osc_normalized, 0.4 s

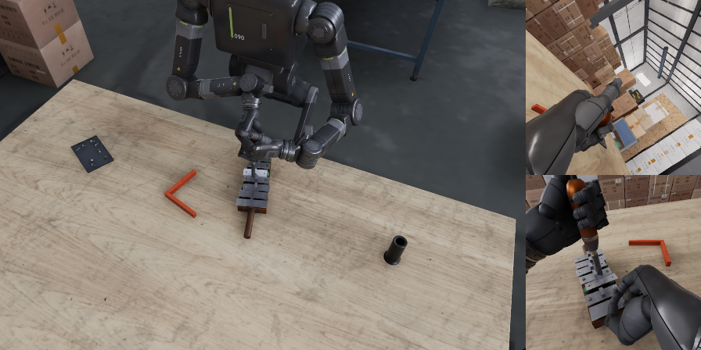R 302 130 64, 27 62 -74, 92 -39 1, 0, tips 18 40 106, 19 50 107, 7 45 64, -11 42 58, -22 42 52. L 380 101 218, -26 -94 21, -97 24 -10, 0, tips 67 -95 79, 22 -32 70, 5 -30 61, -11 -29 58, -29 -50 72. Base. Camera 1167 517 1083, -58 -25 -77, -40 91 1

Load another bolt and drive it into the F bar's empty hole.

[0.000, 0.000, 0.000, 0.000, 0.000, 0.000, 1.00, 0.000, 0.000, 0.000, 0.000, 0.000, 0.000, 0.000, 0.000, 0.000, 0.000, 0.000, 0.000, 0.000, 0.000, 0.000, -0.014, -0.004, -0.001, 0.000, 0.000, 0.000, 1.00, 0.000, 0.000, 0.000, 0.000, 0.000, 0.000, 0.000, 0.000, 0.000, 0.000, 0.000, 0.000, 0.000, 0.000, 0.000, 0.000, 0.000, 0.000]
